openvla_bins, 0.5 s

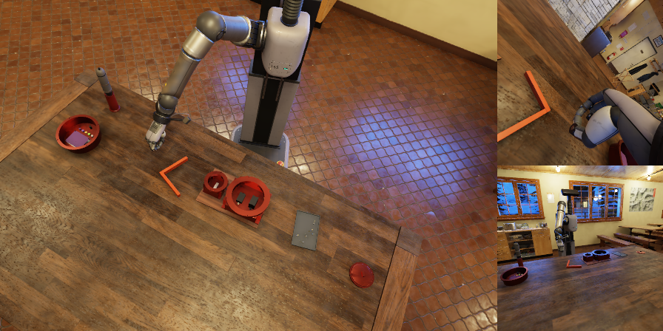R -347 -69 1220, -11 54 83, -53 67 -51, 0, tips 14 33 90, 16 44 91, 6 37 56, -8 35 50. Base. Camera 1168, 10 -51 -85

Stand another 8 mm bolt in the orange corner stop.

133 157 141 132 107 92 0 128 128 128 128 128 128 128 128 128 128 128 128 128 128 128
